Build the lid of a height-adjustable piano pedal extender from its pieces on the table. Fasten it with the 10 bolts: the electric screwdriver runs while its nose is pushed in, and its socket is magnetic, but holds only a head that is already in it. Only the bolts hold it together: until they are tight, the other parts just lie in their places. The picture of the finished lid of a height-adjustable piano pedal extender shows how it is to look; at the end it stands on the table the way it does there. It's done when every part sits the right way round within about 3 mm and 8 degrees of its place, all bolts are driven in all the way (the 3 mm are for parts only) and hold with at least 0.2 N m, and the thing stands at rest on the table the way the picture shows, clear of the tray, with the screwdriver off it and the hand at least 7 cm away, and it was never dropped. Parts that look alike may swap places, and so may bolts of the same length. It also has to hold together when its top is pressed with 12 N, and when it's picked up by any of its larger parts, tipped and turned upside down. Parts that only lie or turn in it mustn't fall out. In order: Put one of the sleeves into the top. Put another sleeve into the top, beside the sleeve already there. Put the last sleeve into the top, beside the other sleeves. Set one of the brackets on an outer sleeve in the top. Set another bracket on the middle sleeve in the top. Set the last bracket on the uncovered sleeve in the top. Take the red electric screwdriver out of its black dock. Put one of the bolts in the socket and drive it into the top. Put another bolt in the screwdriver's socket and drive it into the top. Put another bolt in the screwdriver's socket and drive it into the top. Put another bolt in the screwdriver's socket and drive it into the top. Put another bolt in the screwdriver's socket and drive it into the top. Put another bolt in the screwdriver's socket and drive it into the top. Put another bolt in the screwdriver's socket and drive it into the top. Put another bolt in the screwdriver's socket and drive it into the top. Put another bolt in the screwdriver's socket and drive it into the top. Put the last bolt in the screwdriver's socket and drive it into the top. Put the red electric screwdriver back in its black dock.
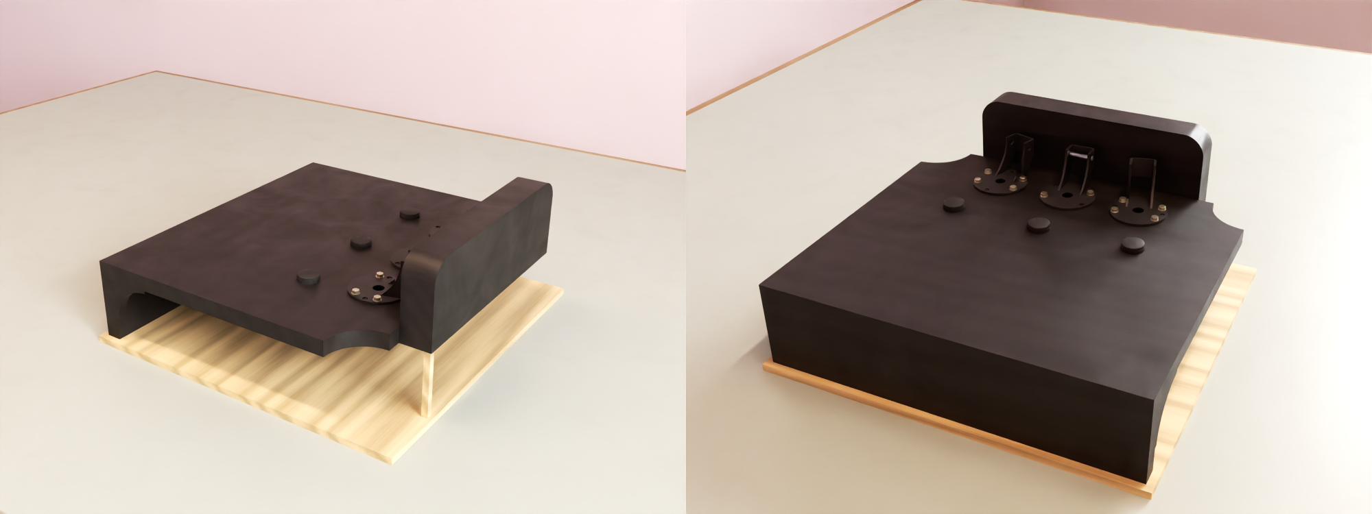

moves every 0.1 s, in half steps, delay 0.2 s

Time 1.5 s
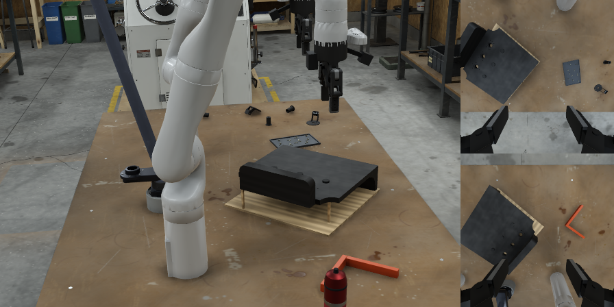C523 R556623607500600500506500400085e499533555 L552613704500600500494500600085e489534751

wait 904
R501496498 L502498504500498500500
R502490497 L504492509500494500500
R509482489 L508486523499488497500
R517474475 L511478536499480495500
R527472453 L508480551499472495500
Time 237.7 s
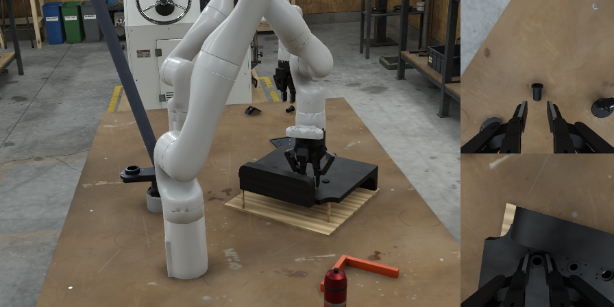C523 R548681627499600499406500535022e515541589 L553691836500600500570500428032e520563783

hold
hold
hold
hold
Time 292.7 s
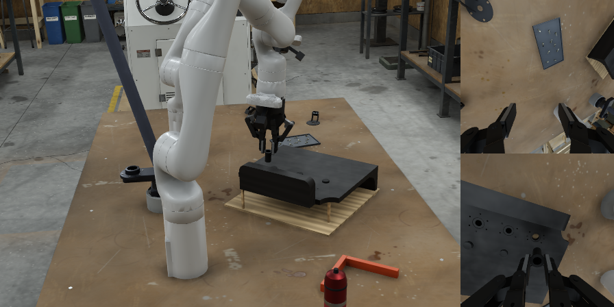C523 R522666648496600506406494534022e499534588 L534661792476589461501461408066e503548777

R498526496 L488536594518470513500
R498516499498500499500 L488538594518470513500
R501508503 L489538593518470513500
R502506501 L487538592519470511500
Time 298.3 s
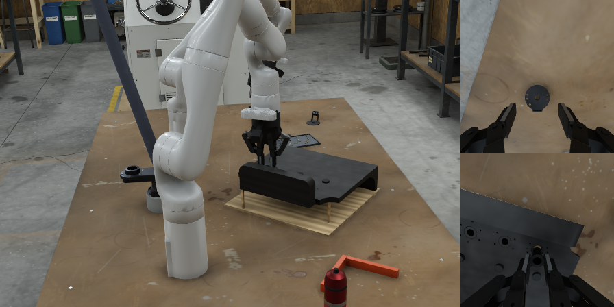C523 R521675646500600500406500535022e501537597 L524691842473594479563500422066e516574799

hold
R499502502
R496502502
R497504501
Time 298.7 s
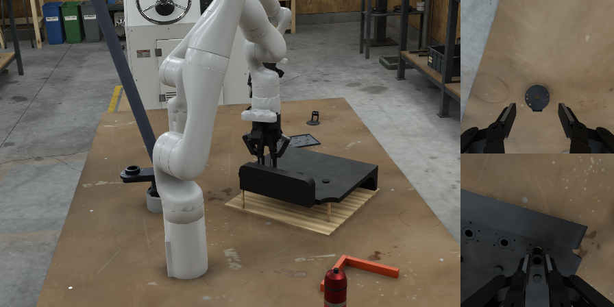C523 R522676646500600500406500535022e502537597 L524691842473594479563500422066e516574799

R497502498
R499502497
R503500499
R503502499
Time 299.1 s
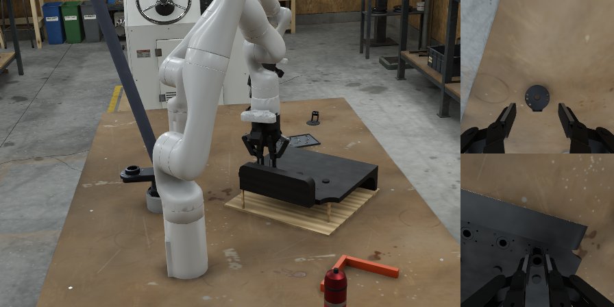C523 R521677646500600500406500535022e502537598 L524691842473594479563500422066e516574799

R502502501
hold
R500502500500500500500
hold
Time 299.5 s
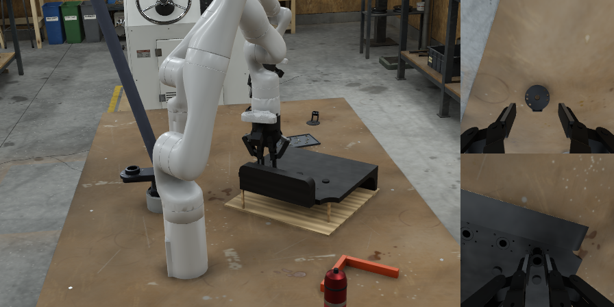C523 R521677646500600500406500535022e502538598 L524691842473594479563500422066e516574800

R500502500
R500504500
R498506499
R498508499
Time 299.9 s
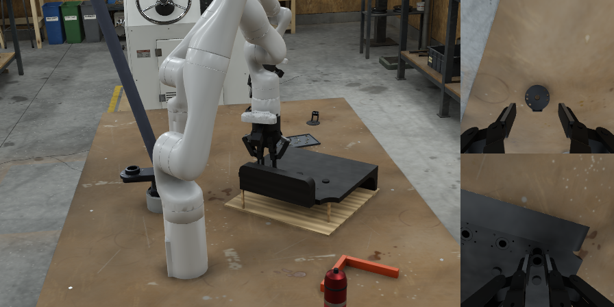C523 R521677646500600500406500535022e502538598 L524691842473594479563500422066e516574799

R500510500
R500512500
R501510498
R501510498
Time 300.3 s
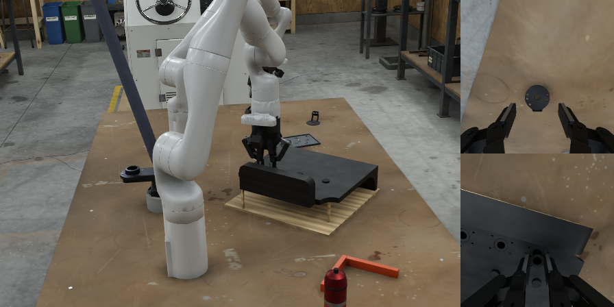C523 R521679646500600500406500535022e503538599 L524691842473594479563500422066e516574800

R502510501
R500508500
R500504500500500500514
R500502500500500500510
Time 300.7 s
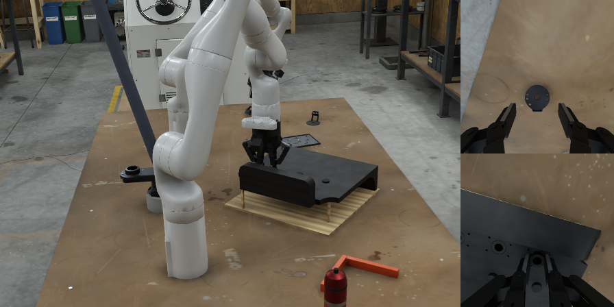C523 R521681646500600500406500535022e504539601 L524691842473594479563500422066e516574800

hold
hold
hold
hold
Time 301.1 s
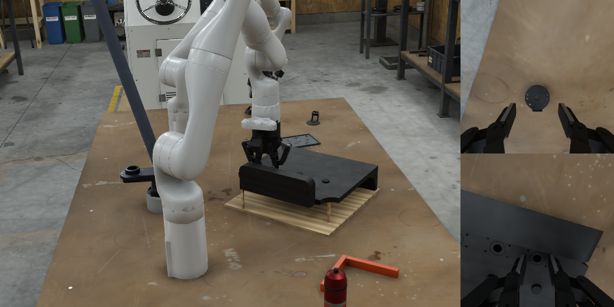C523 R521682646500600500406500535036e505540601 L524691842473594479563500422066e516574799

hold
R500500500500500500506
hold
hold
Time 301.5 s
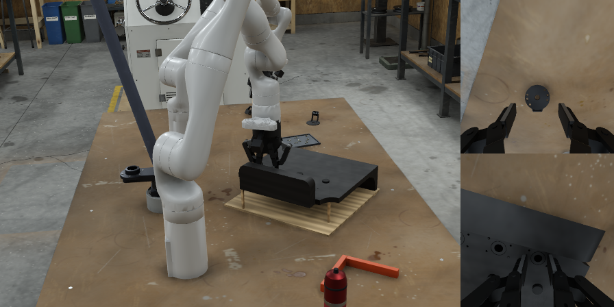C523 R521682646500600500406500535032e504539601 L524691842473594479563500422066e516574800

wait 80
L498504499
L497510498
L495516497
L494522494
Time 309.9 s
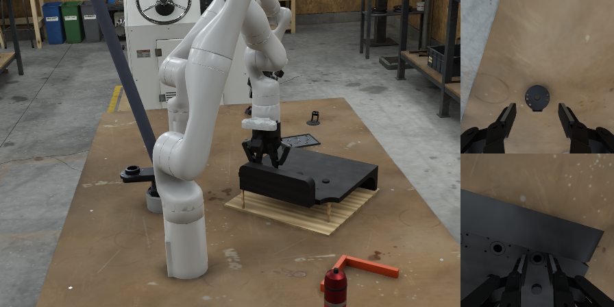C523 R521682646500600500406500535032e505539601 L524692842473594479563501422066e516574800

L494524494497500501500
L492526493
L494522494e508508498
L497518494
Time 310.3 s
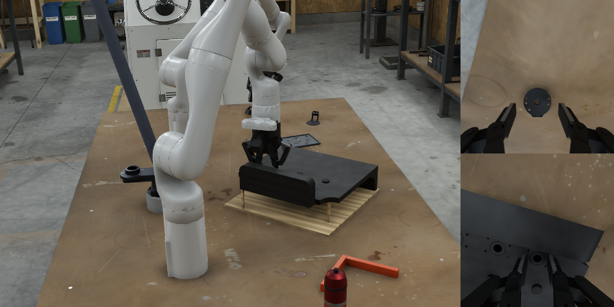C523 R521682646500600500406500535032e505539601 L523696841473594478563500422066e517576801

L500510496
L497506498
L498504499
hold
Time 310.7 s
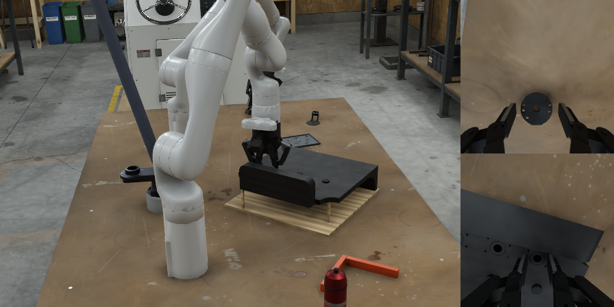C523 R521682646500600500406500535032e505539601 L522700840473594478563500422066e518578801

hold
L500500500500500500460
L500500500500500500460
L500500500500500500460
L500500500500500500460
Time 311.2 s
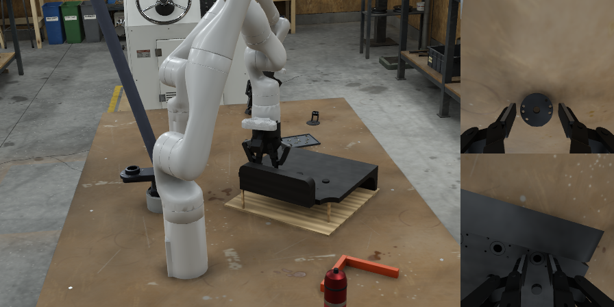C523 R521682646500600500406500535032e505539601 L522700840473594478563500422066e518578801

L500500500500500500490
L500500500500500500490
L500500500500500500490
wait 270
R500496500 L500496500
R500490500 L500490500
R502476504502500501500 L500476496498500499500
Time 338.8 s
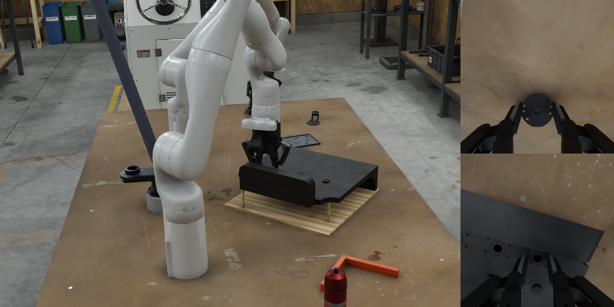C523 R521682646500600500406500535032e505539601 L522700840473594478563500422048e518578801

R504462505505502503500 L502460488492502498500
R505452507509506508500 L506446473484502496500
R508448509515510513500 L511438456476502493500
R516452516520512518500 L517440438469502489500
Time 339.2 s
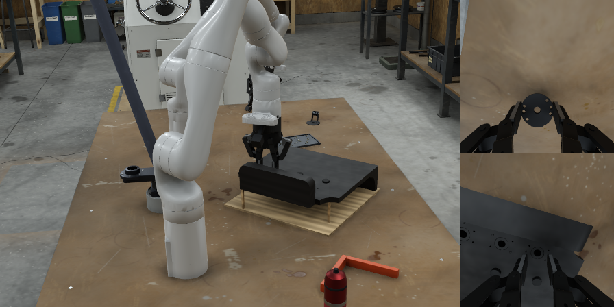C523 R522677647499600501406498535032e503538597 L522696839474593476562498422048e517575800

R525458526525514521500 L523448423465504489500
R529466530526516524500 L521456415463504488500
R534474533526516527500 L522462409464504486500
R535480536525514528506 L517468406462502485500
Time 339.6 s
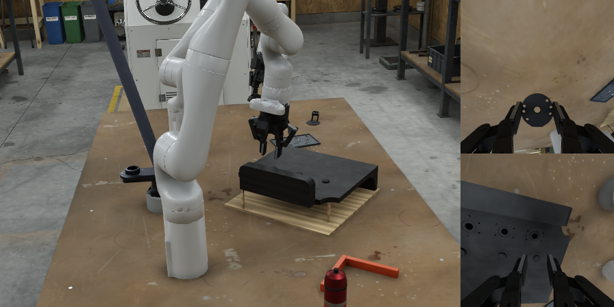C523 R525667650489598516411483542032e504536587 L525683827479589459559478423048e512571801

R540484539525514528500 L518474404462502485500
R541486542525514528500 L518476404463500484500
R540488539524514530500 L522476404464500482500
R539490541524514530500 L525474404466500483500
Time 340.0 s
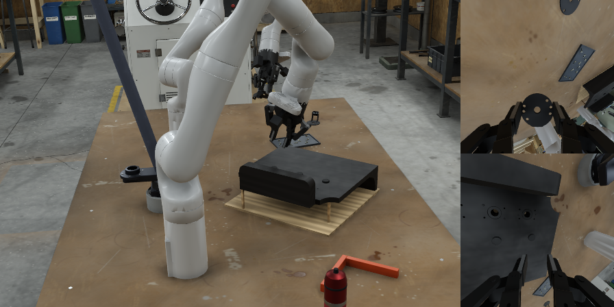C523 R532661658474590535421460545033e516540581 L530676807486577437554453430048e508570802

R540490539523514529500 L525474404466500483500
R537492540523512529500 L524476405467498481500
R535490543522512531500 L521480406465496480500
R534492545522512531500 L523480403465496480500
